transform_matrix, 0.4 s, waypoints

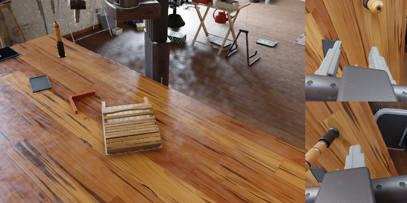R 303 -212 203, 15 3 -99, -96 -25 -15, 0. L 454 -82 308, 0 0 -100, -99 -13 0, 55. Base. Camera 306 1585 825, -21 -79 -58, -97 26 0
right matrix: 0.248 -0.958 0.146 0.303 -0.969 -0.246 0.035 -0.212 0.003 -0.150 -0.989 0.203; gripper: 0.000
left matrix: 0.132 -0.991 0.003 0.454 -0.991 -0.132 0.001 -0.082 -0.001 -0.003 -1.000 0.308; gripper: 0.055
base: 0.000 0.000 0.000

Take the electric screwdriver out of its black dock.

right matrix: 0.248 -0.958 0.145 0.305 -0.969 -0.246 0.032 -0.212 0.005 -0.148 -0.989 0.202
left matrix: 0.132 -0.991 0.002 0.455 -0.991 -0.132 0.000 -0.082 0.001 -0.002 -1.000 0.308
base: -0.016 -0.021 -0.126
